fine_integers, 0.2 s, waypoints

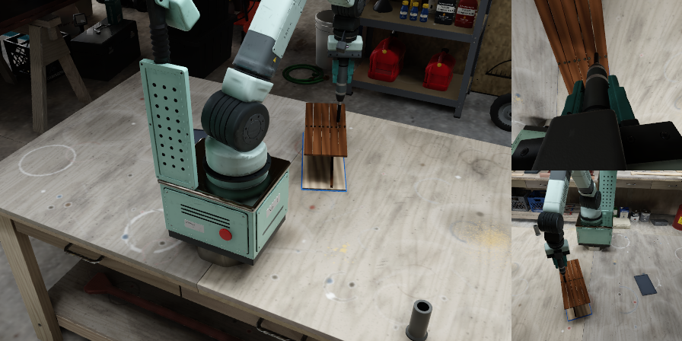R 494 -117 288, 0 0 -100, 38 -93 0, 31. Camera -927 -554 1003, 72 37 -58, 45 -89 -1
49430,-11738,28755,30801,6041,-12,3099

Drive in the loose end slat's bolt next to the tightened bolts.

49298,-11825,28856,30802,6040,-12,2101
